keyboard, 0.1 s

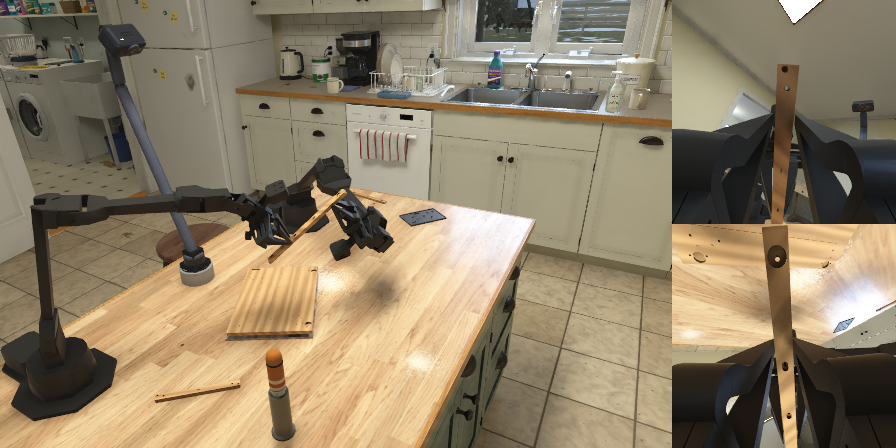R -146 557 1070, 62 70 34, -24 -24 94, 14. L -29 478 1080, -63 -70 -33, -24 -23 94, 20. Camera 784, -2 44 90, 100 5 0

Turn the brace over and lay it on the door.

R> d1 x4 L> r1 z13
